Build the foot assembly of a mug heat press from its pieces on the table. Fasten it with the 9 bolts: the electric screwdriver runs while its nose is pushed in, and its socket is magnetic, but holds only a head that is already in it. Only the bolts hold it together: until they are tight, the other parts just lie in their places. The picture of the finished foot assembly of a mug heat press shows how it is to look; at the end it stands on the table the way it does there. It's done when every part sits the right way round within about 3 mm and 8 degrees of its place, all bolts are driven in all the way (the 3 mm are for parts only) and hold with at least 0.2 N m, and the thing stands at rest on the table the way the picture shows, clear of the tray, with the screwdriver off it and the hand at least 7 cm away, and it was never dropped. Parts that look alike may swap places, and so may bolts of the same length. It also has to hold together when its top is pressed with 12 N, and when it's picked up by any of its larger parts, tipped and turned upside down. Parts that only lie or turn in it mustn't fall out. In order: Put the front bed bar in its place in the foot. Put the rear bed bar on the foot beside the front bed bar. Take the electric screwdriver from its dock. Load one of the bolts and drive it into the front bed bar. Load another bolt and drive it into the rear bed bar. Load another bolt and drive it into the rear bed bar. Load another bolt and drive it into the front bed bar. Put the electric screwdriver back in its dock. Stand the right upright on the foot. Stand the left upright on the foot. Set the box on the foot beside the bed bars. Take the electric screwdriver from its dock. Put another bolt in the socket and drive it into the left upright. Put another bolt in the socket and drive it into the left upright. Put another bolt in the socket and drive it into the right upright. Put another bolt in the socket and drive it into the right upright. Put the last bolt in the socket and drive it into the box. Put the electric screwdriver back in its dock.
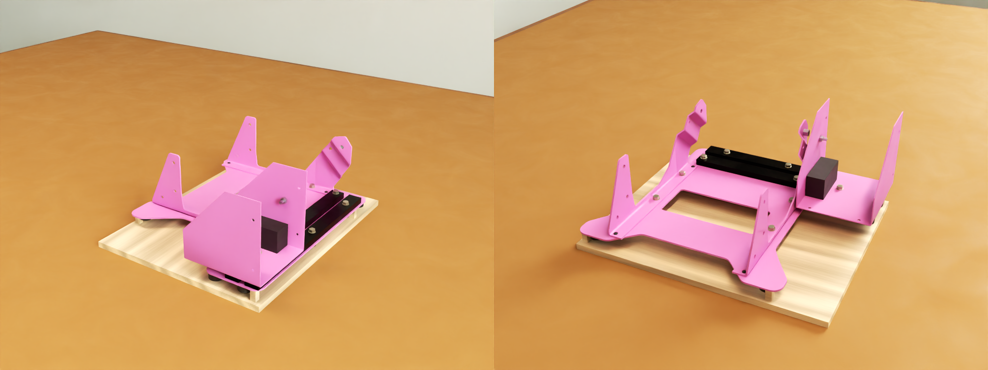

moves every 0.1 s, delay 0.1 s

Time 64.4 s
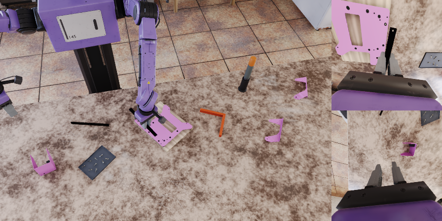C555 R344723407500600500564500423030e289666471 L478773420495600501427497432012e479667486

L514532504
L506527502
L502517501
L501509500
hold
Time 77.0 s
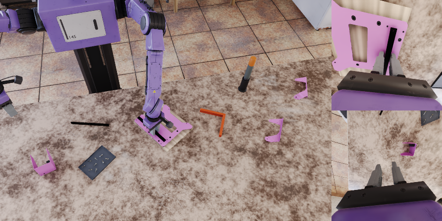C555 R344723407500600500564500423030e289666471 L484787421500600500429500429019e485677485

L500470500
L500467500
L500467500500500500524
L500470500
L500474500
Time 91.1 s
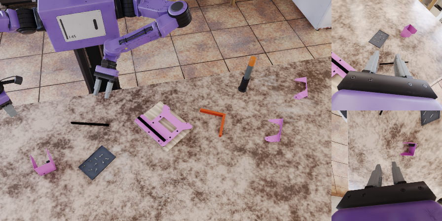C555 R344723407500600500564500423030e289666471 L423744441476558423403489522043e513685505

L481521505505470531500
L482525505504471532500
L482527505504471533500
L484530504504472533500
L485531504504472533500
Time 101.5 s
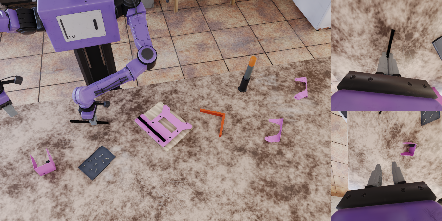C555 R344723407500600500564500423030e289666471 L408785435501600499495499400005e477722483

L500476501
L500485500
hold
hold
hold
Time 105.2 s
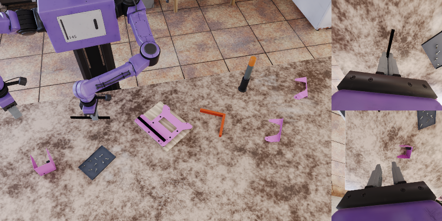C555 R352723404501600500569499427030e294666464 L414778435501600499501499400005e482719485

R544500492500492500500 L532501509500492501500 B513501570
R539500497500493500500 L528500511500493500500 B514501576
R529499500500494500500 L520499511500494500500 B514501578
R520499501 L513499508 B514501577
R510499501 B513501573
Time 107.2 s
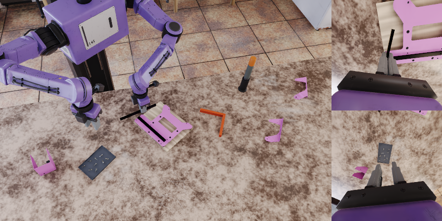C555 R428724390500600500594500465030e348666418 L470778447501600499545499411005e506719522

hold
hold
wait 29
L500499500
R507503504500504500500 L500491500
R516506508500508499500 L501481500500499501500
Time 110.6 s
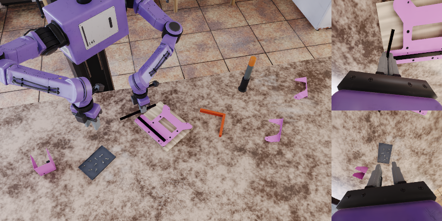C555 R428724390500600500594500465030e348666418 L470778447501600499545499411005e506718522

R530512514499517498500 L509471501502493506500
R542516519499525497512 L519466502504485513500
R550519522500534496500 L528468504506477520500
R554521525501540494500 L533474505507471525500
R553520525502543493500 L534481505507468528500
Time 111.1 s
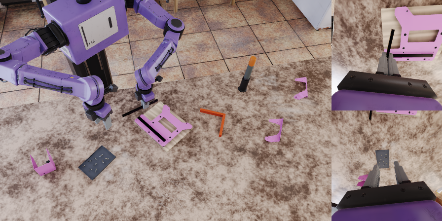C555 R441729396503600499580497440042e360666416 L475767447487599502559509420005e510716526

R550519524503544492500 L534485505508467529500
R547518523505544492500 L532487504508467529500
R546518523506544492500 L532488502508467529500
R546517523508544491500 L532490500508467529500
R546516523509544491500 L533490499508467529500
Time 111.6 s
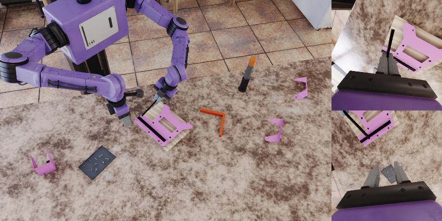C555 R458736405511599500537496407042e370668415 L487762449453588499577541450005e513721533

R545515522511544491500 L534492497508467529500
R544515521512543492500 L535495495507467528500
R543516522514542493500 L533504491507468527500
R544517523516542493500 L529513488507470526500e495514505
R546517524517542493500 L520521485506473523500
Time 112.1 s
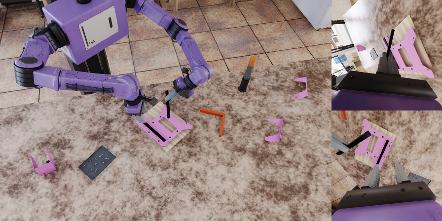C555 R478743414523597505474511404042e384675414 L502759447425562477565576494005e513728538

R548518524519541494500 L512525483505476520500e493512500
R549518524519539494500 L504526483504481516500
R549518524519536495500 L501524485503485512500
R545520522517531496500 L499517489502490507500
R539521519515525497500
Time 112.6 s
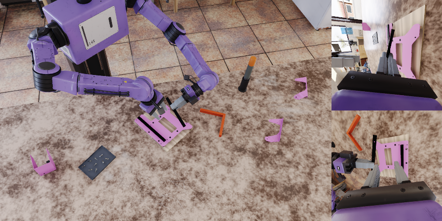C555 R497750424535593514431535437042e397683417 L506769441421545458542589515005e509733537

R530522514511517498500
R521522509506510499500
R512516504503505499500 L499500500
hold
hold
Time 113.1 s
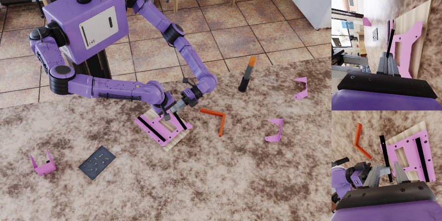C555 R507758429539590518421543456042e403689419 L506770440422544456541590517005e509733537

hold
hold
hold
hold
R500500500
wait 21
R501502500500500500494
R504509501
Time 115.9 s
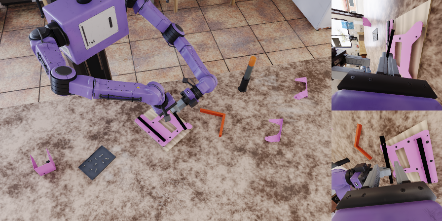C555 R507759428540590518421544456036e403690419 L505770440422544456541590517005e509733537

R507516501500499500500
R509521502
R510522501499499499500
R508518503
R506514503
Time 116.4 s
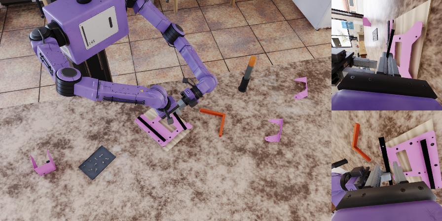C555 R510765429540590518422544455036e407693421 L505771440422544456541590517005e509733537

R503508502
R501504501500500500500
hold
R500500500
hold
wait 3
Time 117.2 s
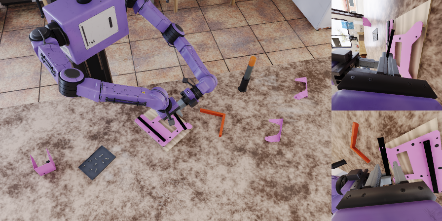C555 R511768430540590518422544455036e408696422 L505770440422544456541590517005e509733537

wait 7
R501502500
R503505501499501499500
R503506501
hold
R501502500499500500500
hold
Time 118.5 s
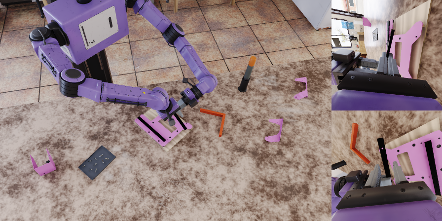C555 R512769430541590517422544455036e409696422 L505771440422544456541590517005e509733537

hold
R500500500500500500464
hold
hold
hold
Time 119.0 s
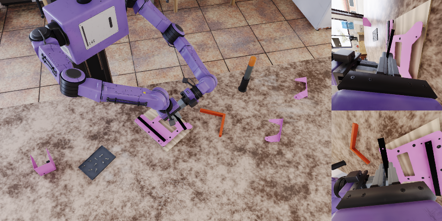C555 R512770430541590516422544455013e409696422 L505771440422544456541590517005e509733537

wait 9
L500499500500500501524
hold
hold
R500499501
L501500501
L506497504
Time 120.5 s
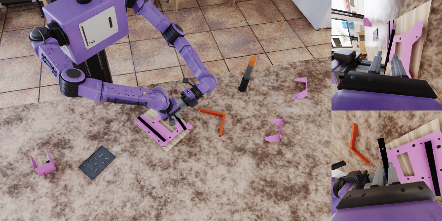C555 R512770430541590516422544455013e409696422 L505770440421543456540590517029e509733537

L512494507
L518490510
L520489512
L519489512
L517491510
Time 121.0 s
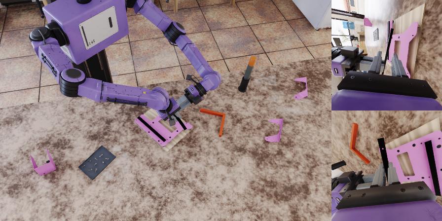C555 R512770430541590516422544455013e409696422 L511768443421543456540590518029e510731538

L511493506
hold
hold
hold
hold
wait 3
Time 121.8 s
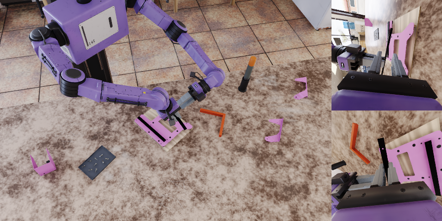C555 R512770430541590516422544455013e409696422 L514765445421543456540590517029e512729538

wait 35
R499496500 L501497501
R497488499 L506490504500500499500
R488483496499498501500 L511481510500501497500
R471486490498494504500 L516473520501504493500
R454497484498490507500 L518468531502507487500
R441508478497486510500 L519466542503511481500
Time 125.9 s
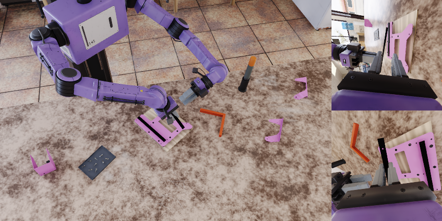C555 R505765427538591516423541451013e404692419 L519758450423549459546587517029e516726543

R436518476497483511500 L520466549504514475500
R439524476496483511500 L520468553505516471500
R447528479497485510500 L521469556506518468500
R460532484498489508500 L522470557506519467500
R473533489499493505500 L524470557507520466500
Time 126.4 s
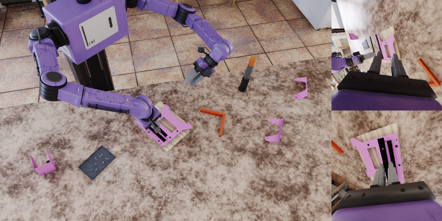C555 R483774418522596518430528434013e393692414 L527745470441577476578562508029e524713558

R486531495499496503500 L526469557507520465500
R494525497 L527468556507519466500
R498516499 L527467555506519467500
L525468552506517470500
L523470549505515474500
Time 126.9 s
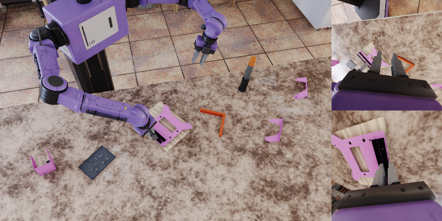C555 R480783417518597518432526431013e393696414 L538733492479598494597520489029e527697574

L520472543504512479500
L517476537504509485500
L514481529503506489500
L509488518
L504494509
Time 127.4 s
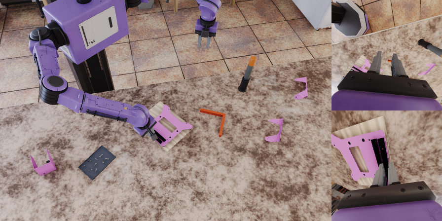C555 R480784417519597518432526431013e393696414 L544724505499600499598500478029e525691583

hold
hold
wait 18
R501501501
R502503502
R502504502
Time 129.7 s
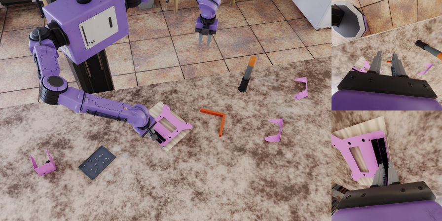C555 R480784417518597518432526431013e393697414 L545723507501600500597499477029e525691585

R501505501
R500505500
R500505500
R500505500
R500505500
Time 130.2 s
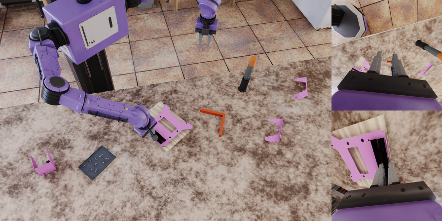C555 R480786418518597518432526431013e394698414 L545723507501600500597499477029e525691585

R500505500
R500505500
R500506500
R500507500
hold
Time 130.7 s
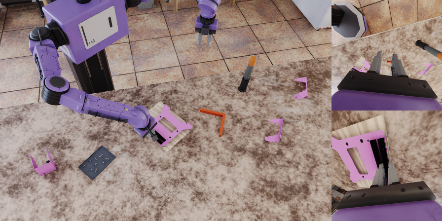C555 R480786417519597518432526431013e394698414 L544723507501600500597499477029e525691585

hold
R500505500
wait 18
R500504500
R500502500
R500501501500500500514
R500501501500500500507
hold
hold
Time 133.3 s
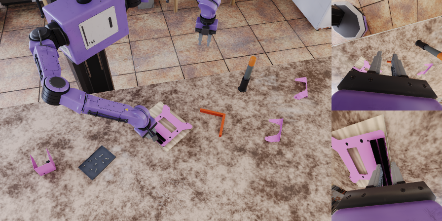C555 R480787418519597518432526431020e394698414 L545723507501600500597499477029e525691585

R499498500
R498492499
R497484497
R496475496
R496469495
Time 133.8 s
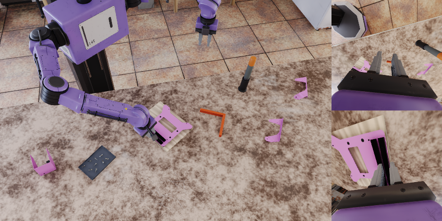C555 R480783417519597518432526432020e393696414 L545723507501600500597499477029e525691585

R495467496
R496468496501500500524
R496472498
R498477498
R498486498500500501500
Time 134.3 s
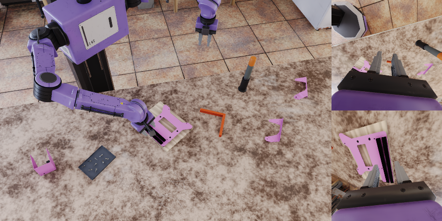C555 R478771416519596519432527432044e389690413 L545723507501600500597499477029e525691585

R499493499
hold
hold
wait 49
B501500498
R496500498500501500500 L499500496500501500500 B503500488
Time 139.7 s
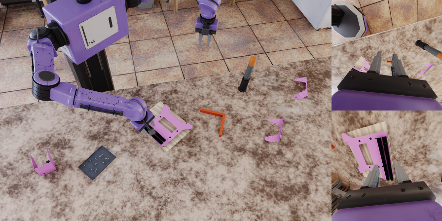C555 R478769415518597518432526432044e389689413 L545723507501600500597499477029e525691585

R488500492500503500500 L497500485500503500500 B507500472
R476500484500506500500 L493500470500506500500 B512499453
R465501478500508500500 L488500458501508500500 B516499440
R461502479501509500500 L484500455501509500500 B519499432
R466501486501507500500e466502498 L484499464500507499500 B519499431
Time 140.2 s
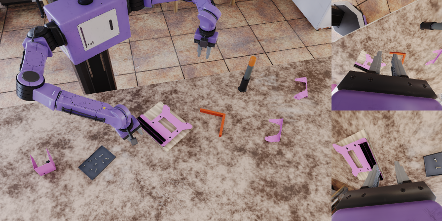C555 R456769398521597514419525447044e363688410 L539723474500600500591500458029e535689549

R476499493500505500500 L488499478499505499500 B518499433
R490499499500502500500 L495499493499502500500 B516499441
R504499503500499500500 L503500506499499500500 B512499454
R520500505500496500500 L512500517500496500500 B508500470
R533499507500493500500 L521500529500493500500
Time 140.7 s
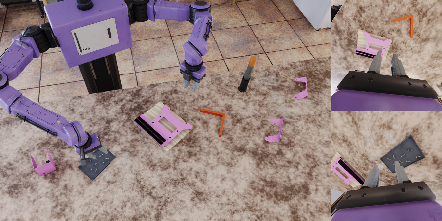C555 R424769382525596509409527469044e341689414 L524723434501600500578499437029e538689515

R541498508499492500500 L526499537499492500500
R540498509499492500500 L524500536499492500500
R530499507499494500500 L517500527
R517500503 L509500515501497500500
R507501500
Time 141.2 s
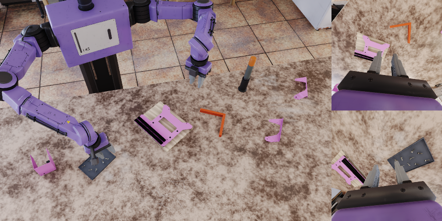C555 R437769384524597510412526461044e352690412 L532723445501600499583498444029e541690526

L501499502501499500500
R502500501 L501499502
hold
hold
hold
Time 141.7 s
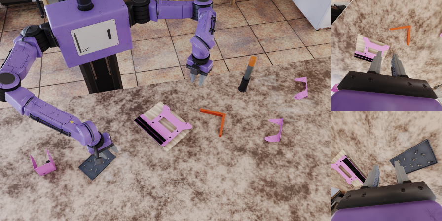C555 R438769384524597510412526460044e353690412 L532723446501600500583499444029e541690527

hold
hold
hold
hold
hold
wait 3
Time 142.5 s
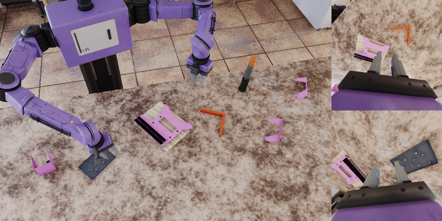C555 R438769384524597510412526460044e353690412 L532723446501600500583499444029e541690527

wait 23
R500498500 L502500501
R498489500 L509501506500498500500
R495478499 L519501512499494500526
R486465498499500501500 L532501519498490500500
R475458497499500503500 L542501525498485500500
R461456496498500505500 L550500531498480500500
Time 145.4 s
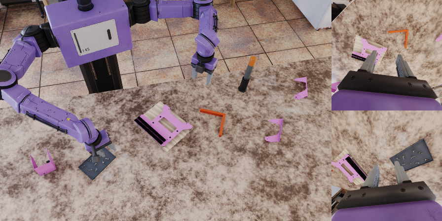C555 R435760383523597509412525460044e349685413 L541724451501600498588498452055e542691532

R450458495498500507500 L554499534498476499500
R442459494497500508500 L557499534498473499500
R439460494497500508500 L558499534498470499500
R438460495497500509500 L558499535498468500500
R440460496497500509500 L557498536499467500500
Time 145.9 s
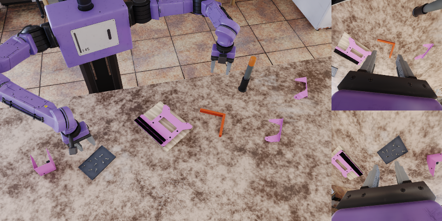C555 R413744381514599505410515459044e334676419 L563723464502600496599497487055e541692544

R441460496497500509500 L557498535500467500500
R443462495497500509500 L558497535501467500500
R446464494498500508500 L559498535501468501500
R450468495499500507500 L558498536501469501500
R457473495499500505500 L555499535502473501500
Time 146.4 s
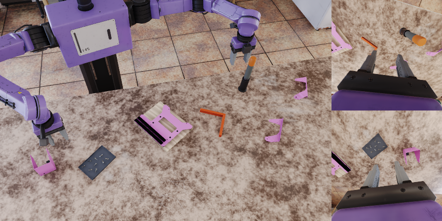C555 R391729379504600501409504459044e321670427 L586723478502600497595499531055e541692547

R465479497499500504500 L551500533502476501500
R477487498 L544500528502481501500
L538502523502486500500
L528507516501490500500
L518512510
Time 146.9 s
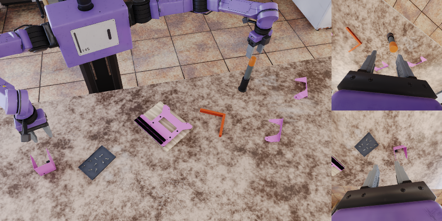C555 R382724378501600500409501459044e316669431 L603723489501600500583500555055e541690542

L509511505
R499500500
R499500500 L501502501
hold
hold
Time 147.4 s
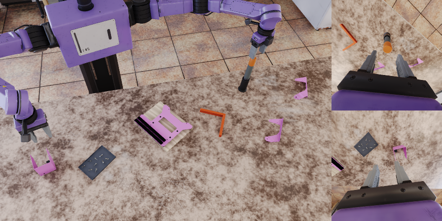C555 R382724378501600500409501459044e316669431 L606726491501600500582499557055e541691541

hold
hold
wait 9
L499503501500499500494
L498512503
L497523505
